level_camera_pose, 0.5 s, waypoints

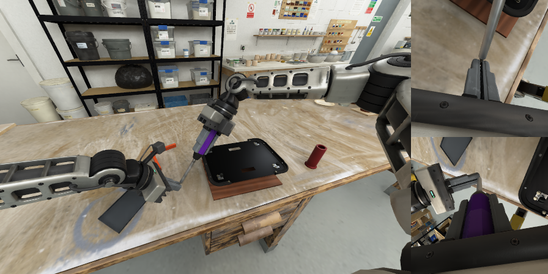R -13 278 332, -51 78 -36, 64 62 46, 29. L -93 383 276, 51 78 36, 57 0 -82, 2. Base. Head -20 35. Camera 482, 0 57 82, 100 0 0
R497570333449578464564562546029 L477596319551578536557500418002 B500500500 E500500

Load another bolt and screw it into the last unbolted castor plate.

R495572332449578464564562546000 L477596319551578536557500418000
